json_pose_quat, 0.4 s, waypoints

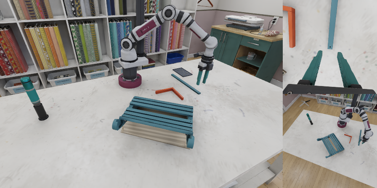R 323 360 87, 0 0 -100, -2 100 0, 40. Camera 926 -336 564, -75 35 -56, 42 91 0
{"arm": {"position": [0.323, 0.360, 0.087], "rotation": [0.000, -0.011, 1.000, -0.002], "gripper": 0.040}}

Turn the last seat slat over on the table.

{"arm": {"position": [0.323, 0.361, 0.013], "rotation": [0.000, -0.012, 1.000, -0.001], "gripper": 0.028}}
